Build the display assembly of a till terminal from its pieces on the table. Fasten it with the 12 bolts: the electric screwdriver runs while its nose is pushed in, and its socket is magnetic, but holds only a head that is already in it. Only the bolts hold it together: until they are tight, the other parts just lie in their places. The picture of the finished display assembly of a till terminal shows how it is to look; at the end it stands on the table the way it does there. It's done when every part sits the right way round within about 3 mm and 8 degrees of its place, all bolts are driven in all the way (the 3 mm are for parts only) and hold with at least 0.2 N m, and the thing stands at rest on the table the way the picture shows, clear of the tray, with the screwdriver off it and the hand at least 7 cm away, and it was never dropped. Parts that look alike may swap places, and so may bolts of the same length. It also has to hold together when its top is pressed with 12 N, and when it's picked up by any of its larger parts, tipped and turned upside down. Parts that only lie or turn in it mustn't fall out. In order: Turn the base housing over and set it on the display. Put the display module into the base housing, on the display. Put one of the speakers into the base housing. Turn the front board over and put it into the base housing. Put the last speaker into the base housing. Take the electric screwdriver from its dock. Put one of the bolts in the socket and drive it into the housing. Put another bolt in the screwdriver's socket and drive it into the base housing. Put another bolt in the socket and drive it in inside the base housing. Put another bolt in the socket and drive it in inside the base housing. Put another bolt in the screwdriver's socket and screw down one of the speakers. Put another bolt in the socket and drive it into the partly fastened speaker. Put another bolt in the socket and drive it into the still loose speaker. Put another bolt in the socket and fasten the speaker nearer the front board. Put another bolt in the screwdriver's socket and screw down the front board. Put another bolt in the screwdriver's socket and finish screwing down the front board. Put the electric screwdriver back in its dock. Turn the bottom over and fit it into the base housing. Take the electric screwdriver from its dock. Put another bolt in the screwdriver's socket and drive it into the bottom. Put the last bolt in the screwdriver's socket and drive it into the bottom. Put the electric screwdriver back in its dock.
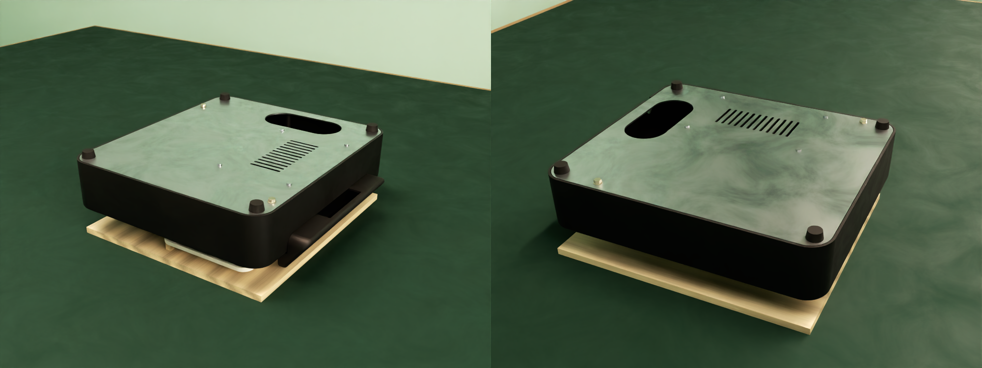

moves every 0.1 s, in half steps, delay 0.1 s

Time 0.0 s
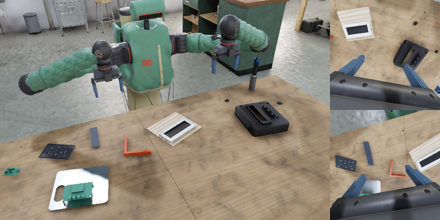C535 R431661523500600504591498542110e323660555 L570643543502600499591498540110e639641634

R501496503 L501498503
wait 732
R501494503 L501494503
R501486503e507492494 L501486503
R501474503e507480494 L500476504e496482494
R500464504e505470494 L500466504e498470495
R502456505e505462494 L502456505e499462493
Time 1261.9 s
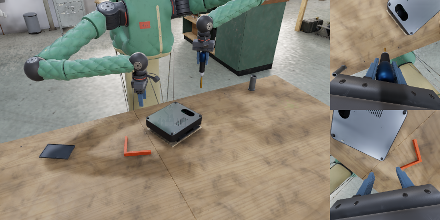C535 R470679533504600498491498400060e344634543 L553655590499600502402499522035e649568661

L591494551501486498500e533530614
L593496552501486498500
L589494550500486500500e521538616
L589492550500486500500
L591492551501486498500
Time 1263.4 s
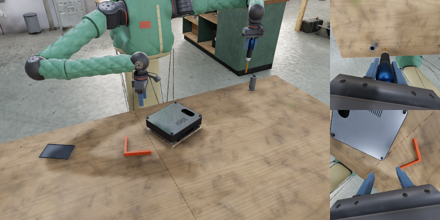C535 R470679533502600498491498400060e345634543 L629653632498600501401498484035e650606755

Re505496498 L575514543501490498500
L552526531501492498500e486522525
L526530514
L509530504500498500500
L501514498
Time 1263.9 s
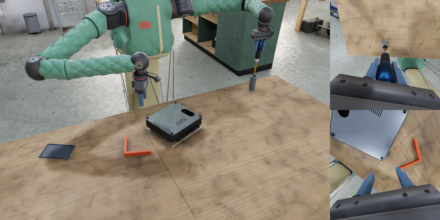C535 R470679533502600498491498400060e345634543 L644661640498600502403498477035e644614767

L498506499
hold
hold
hold
hold
hold
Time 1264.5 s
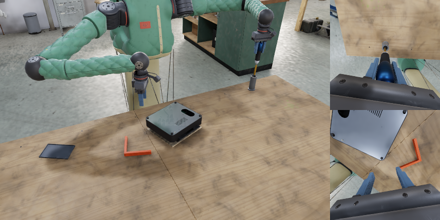C535 R470679533502600498491498400060e345634543 L644662640498600502403498476035e644614767

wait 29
L497498503
L496512500
L496528500
L496542500
L496552500
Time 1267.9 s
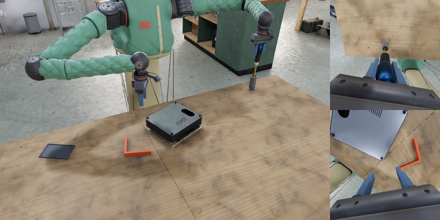C535 R470679533502600498491498400060e345634543 L644667640498600502403498476035e644614767

L497560501
L497558503
L497546503
L497532501
L497522501
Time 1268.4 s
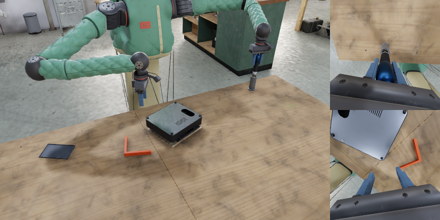C535 R470679533502600498491498400060e345634543 L644682640498600502403498476035e645612766

L497514501
L497508501
L497506503
L499500502
hold
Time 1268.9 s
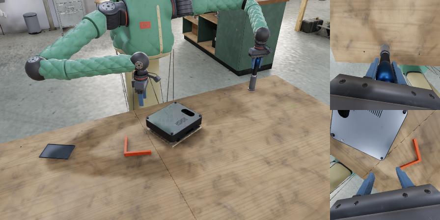C535 R470679533502600498491498400060e345634543 L643688640498600502403498477035e645612765

hold
hold
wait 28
L497498501499500497521
hold
hold
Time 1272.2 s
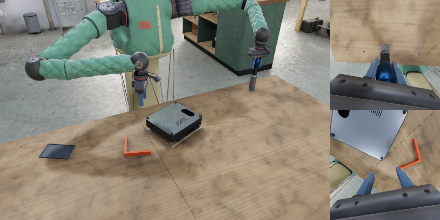C535 R470679533502600498491498400060e345634543 L643688640498600502403498476035e645612765

hold
hold
hold
L497492501
L499476502
L499456502
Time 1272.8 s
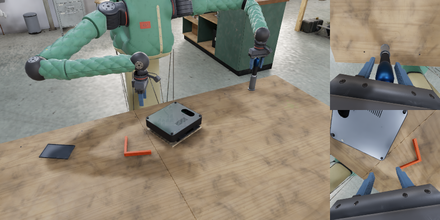C535 R470679533502600498491498400060e345634543 L644688640498600501403499476056e645612765

L498440504
L497428503
L497426501502500501500
L499434502
L499448502e505502489
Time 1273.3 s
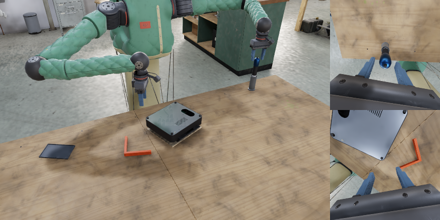C535 R470679533502600498491498400060e345634543 L644672640498600502403499476056e644612767

L497464501
L498476499499500502500
L497486501
L497490501
hold
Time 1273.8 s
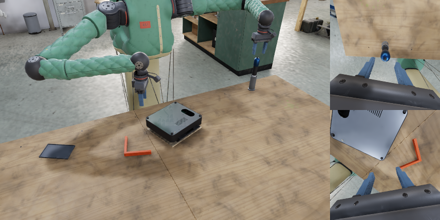C535 R470679533502600498491498400060e345634543 L644663640497600502403497476056e644613767

hold
hold
hold
hold
hold
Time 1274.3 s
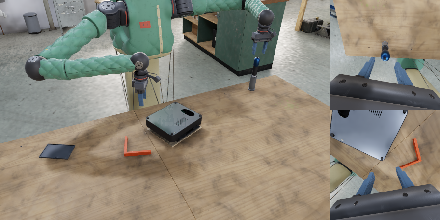C535 R470679533502600498491498400060e345634543 L644663640497600502403497476056e644613767

hold
hold
hold
hold
hold
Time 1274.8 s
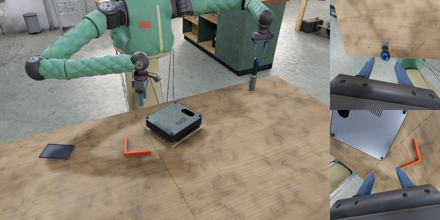C535 R470679533502600498491498400060e345634543 L644663640497600502403497476056e644613767

done
